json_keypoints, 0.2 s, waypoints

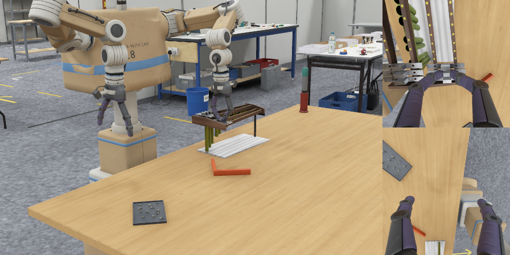R 303 -318 215, -10 0 -100, -100 -1 10, 126, tips 0 -74 146, 0 74 147. L 386 152 156, 0 0 -100, 100 -5 0, 9, tips 0 14 145, 0 -12 146. Base. Camera 1501 -1329 640, -63 73 -27, 76 65 -3
{"right": {"points": [314.6, -318.2, 334.5, 375.6, -318.0, 208.0, 230.2, -318.8, 222.2], "thumb": [0.0, -74.2, 146.5], "index": [0.0, 73.5, 146.6]}, "left": {"points": [385.3, 152.3, 276.1, 400.6, 151.3, 156.2, 371.2, 153.0, 156.0], "thumb": [0.0, 14.3, 145.1], "index": [0.0, -11.7, 145.9]}, "base": [0.0, 0.0, 0.000]}

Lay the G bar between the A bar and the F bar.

{"right": {"points": [314.6, -318.3, 334.5, 375.7, -318.0, 208.0, 230.3, -318.9, 222.1], "thumb": [0.0, -74.1, 146.5], "index": [0.0, 73.6, 146.6]}, "left": {"points": [384.5, 151.9, 275.9, 395.1, 151.2, 155.9, 375.1, 152.3, 155.8], "thumb": [0.0, 6.2, 141.8], "index": [0.0, 0.3, 141.1]}}
